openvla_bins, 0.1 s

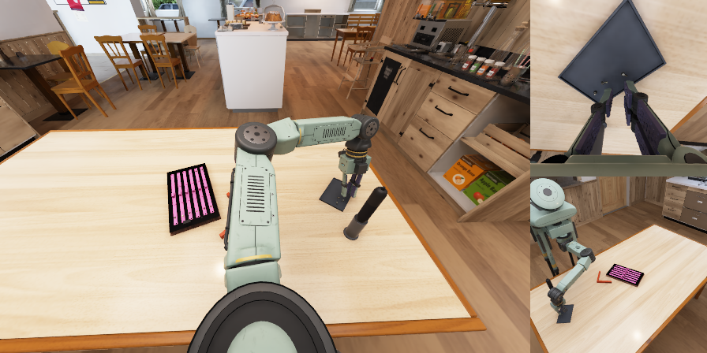R 315 57 672, 6 87 50, 98 -15 14, 18. Base. Head -2 45. Camera 558, 0 -71 -71

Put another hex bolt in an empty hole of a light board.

128 127 128 131 146 146 38 128 128 128 128 128
